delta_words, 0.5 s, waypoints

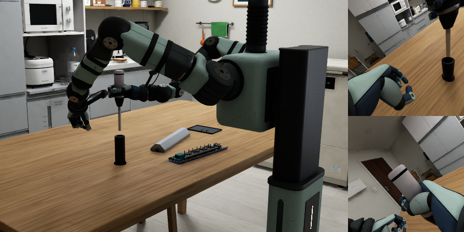R -229 276 1592, -66 -4 -75, -75 -3 66, 0, tips 12 42 99, 18 41 102, 4 30 97, -9 37 99. L -303 402 1503, 29 93 24, 64 0 -77, 2, tips 14 -29 90, 15 -50 91, 6 -37 62, -9 -34 55. Base. Camera 1326, 0 23 97, 100 -1 0

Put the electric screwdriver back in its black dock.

R left 1 down 11 away 1 tipright 1t511522487i498479486m500498499r500498499 L right 0 close 1t500500500i500501500m500500500r500500500 B500500500
